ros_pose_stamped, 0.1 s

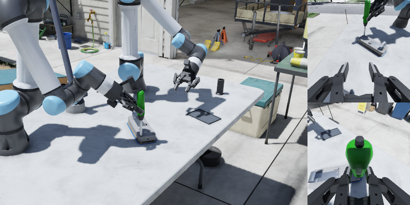R 462 -80 165, 59 51 -62, 66 -75 1, 31. L 472 270 151, 12 -87 -47, -99 -13 0, 50. Camera 1243 -1134 758, -51 76 -40, 83 56 2
right_pose: {position: {x: 0.4620, y: -0.0797, z: 0.1647}, orientation: {x: -0.840, y: -0.322, z: -0.411, w: 0.149}}
right_gripper: {position: 0.0312}
left_pose: {position: {x: 0.4724, y: 0.2696, z: 0.1506}, orientation: {x: 0.647, y: -0.565, z: 0.385, w: 0.338}}
left_gripper: {position: 0.0500}

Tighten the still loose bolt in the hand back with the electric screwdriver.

right_pose: {position: {x: 0.4620, y: -0.0797, z: 0.1620}, orientation: {x: -0.840, y: -0.321, z: -0.410, w: 0.149}}
right_gripper: {position: 0.0217}
left_gripper: {position: 0.0506}
